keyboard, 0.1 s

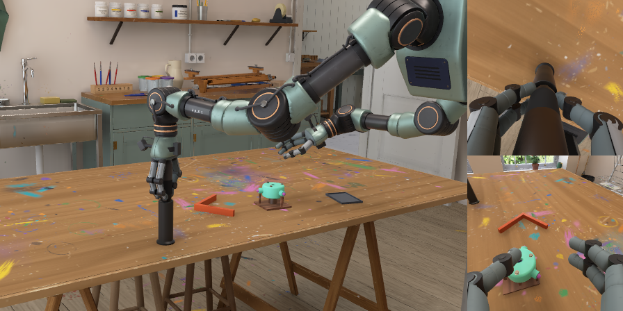R 176 390 1895, -87 47 -12, -19 -9 98, 59, tips 0 -39 145, 12 38 147, -12 37 147. L -162 418 1478, 1 100 -2, 50 1 87, 22, tips 0 19 145, 12 -19 146, -12 -20 147. Base. Camera 553, 1 21 98, 100 -3 0

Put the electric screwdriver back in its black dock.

L> f1 x14 thumb 0 7 3 index 0 -6 2 middle 0 -6 2
